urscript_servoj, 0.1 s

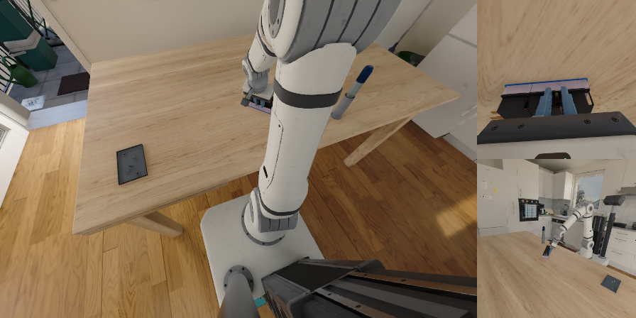R joints 15 9 125 -24 30 -127, 493 -163 802, 24 -28 -93, 75 66 0, 17. Torso joints 278. Base. Camera -13 126 1294, 48 -18 -86, -35 -94 0
servoj([0.2607, 0.1530, 2.1800, -0.4202, 0.5299, -2.2140])
rq_move(216)
set_torso([0.278])
set_base([0.000, 0.000, 0.0000])

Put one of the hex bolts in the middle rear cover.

servoj([0.2881, 0.1725, 2.1244, -0.2642, 0.6160, -2.3775])
